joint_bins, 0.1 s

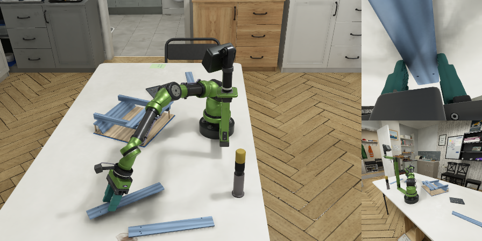R joints -47 67 30 50 -67 56 -146, 390 557 37, 39 26 -88, -56 83 0, 43. Camera 27 1501 971, 8 -85 -52, -100 -8 -3

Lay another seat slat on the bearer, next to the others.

130 115 124 145 127 129 146 89
